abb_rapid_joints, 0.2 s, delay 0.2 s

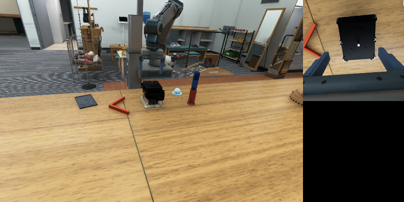R joints 86 40 -41 82 27 68 -38, -153 -532 192, 0 1 -100, 100 -5 0, 104. Torso joints 453. Base. Camera -398 -1338 458, 27 84 -47, 96 -28 6
MoveAbsJ [86.0,40.1,-41.5,82.3,27.2,68.1,-38.1], vmax, fine, tool0;
g_MoveTo 103.9;
Set_torso [453.4];
Set_base [0.0,0.0,0.0];

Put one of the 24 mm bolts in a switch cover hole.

MoveAbsJ [85.9,40.1,-41.4,82.3,27.2,68.1,-38.0], vmax, fine, tool0;
Set_base [-89.4,-0.2,0.3];
